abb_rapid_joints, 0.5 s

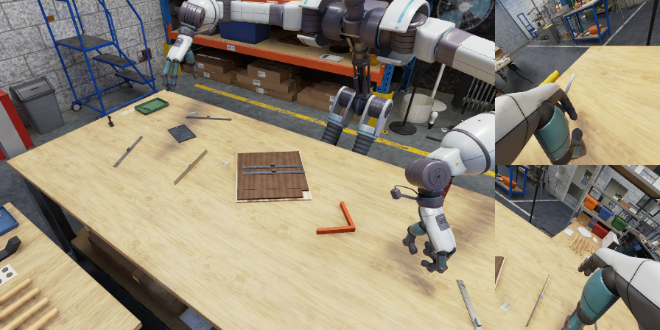R joints 113 76 -80 114 75 -65 30, 689 -388 357, 1 0 -100, 98 17 1, 119, tips 21 -13 152, 30 130 154, 6 130 154. L joints 96 79 -94 102 49 -72 110, 641 598 76, 5 -14 -99, -32 -94 12, 10, tips 24 -37 133, 26 -80 135, 9 -55 92. Torso joints 467. Base. Camera 1368 659 844, -56 -57 -60, -70 71 -3
T_ROB_R: MoveAbsJ [113.0,76.4,-79.9,114.0,75.1,-65.4,30.4], vmax, fine, tool0;
T_ROB_R: g_MoveTo 119.0;
T_ROB_R: Set_thumb [21.3,-13.5,151.9];
T_ROB_R: Set_index [29.9,129.6,153.6];
T_ROB_R: Set_middle [5.8,130.3,154.5];
T_ROB_L: MoveAbsJ [96.5,78.6,-94.5,102.4,49.1,-71.7,109.7], vmax, fine, tool0;
T_ROB_L: g_MoveTo 10.3;
T_ROB_L: Set_thumb [24.0,-36.6,132.9];
T_ROB_L: Set_index [26.0,-79.8,135.2];
T_ROB_L: Set_middle [8.8,-54.8,92.4];
Set_torso [467.2];
Set_base [0.0,0.0,0.0];

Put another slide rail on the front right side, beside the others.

T_ROB_R: MoveAbsJ [112.9,76.4,-80.0,114.0,75.0,-65.3,30.4], vmax, fine, tool0;
T_ROB_R: Set_thumb [21.3,-13.4,152.0];
T_ROB_R: Set_index [30.0,129.5,153.6];
T_ROB_R: Set_middle [5.7,130.2,154.5];
T_ROB_L: MoveAbsJ [96.6,72.1,-92.2,82.3,58.0,-83.7,126.4], vmax, fine, tool0;
T_ROB_L: g_MoveTo 10.1;
T_ROB_L: Set_thumb [24.0,-36.4,132.9];
T_ROB_L: Set_index [25.9,-79.8,135.1];
T_ROB_L: Set_middle [8.8,-54.8,92.5];
Set_torso [468.0];
Set_base [0.0,-0.1,0.0];
